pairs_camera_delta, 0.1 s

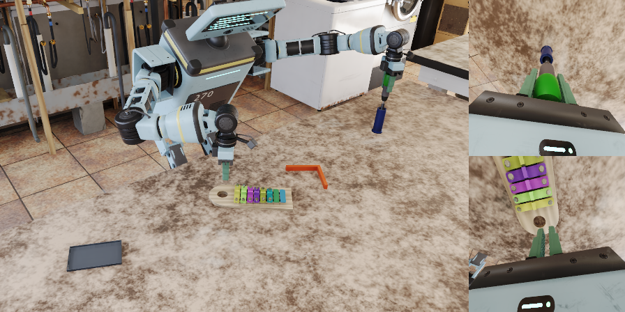R -28 62 1430, -3 85 52, -2 52 -85, 10. L 647 -292 1843, -3 85 52, 15 52 -84, 38. Base. Camera 915, 3 -85 -53

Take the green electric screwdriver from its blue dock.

R: position x=+0 y=+0 z=+0 grip=+1 | L: position x=+0 y=-23 z=-13 rotation rx=+0.0 ry=+0.0 rz=-0.1 grip=-10 | base forward=+0 left=+0 turn_left=+0.0
